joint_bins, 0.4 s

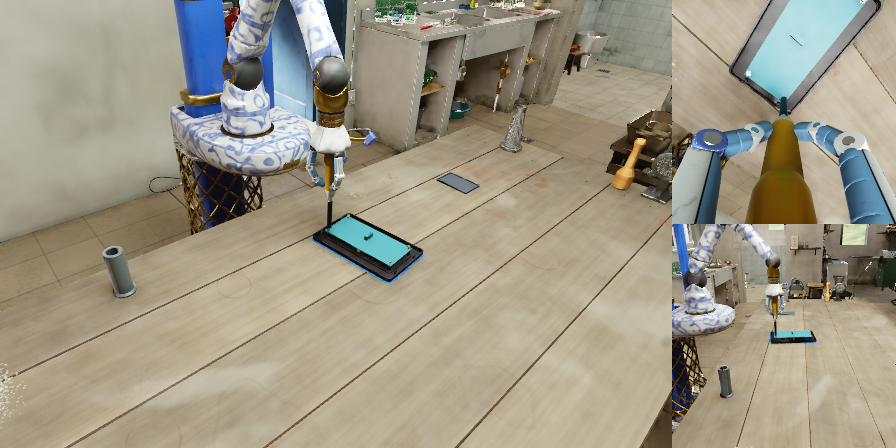R joints -11 23 -18 115 12 43 61, 470 -27 167, 1 2 -100, 25 -97 -1, 22, tips 0 -20 146, 15 10 146, -16 9 146. Torso joints 530. Base. Camera 1153 -641 679, -60 56 -57, 66 75 4

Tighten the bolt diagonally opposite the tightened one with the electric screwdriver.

123 133 128 107 127 143 137 48 128 128 128 128 128 128 128 128 128 128 128 128 128
